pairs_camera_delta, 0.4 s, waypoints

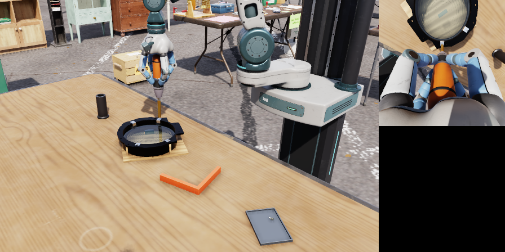R -107 -165 1192, 0 90 45, -49 -39 78, 27, tips 0 -23 156, 25 0 156, 0 23 157, -22 0 157. Base. Camera 1354, 0 -89 -45

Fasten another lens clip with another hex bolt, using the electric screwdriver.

position x=+0 y=+1 z=+0 grip=-14 thumb thumb_x=-1 thumb_y=+27 thumb_z=-15 index index_x=-38 index_y=-5 index_z=-25 middle middle_x=-5 middle_y=-41 middle_z=-30 ring ring_x=+43 ring_y=-4 ring_z=-33 | base forward=+0 left=+0 turn_left=+0.0
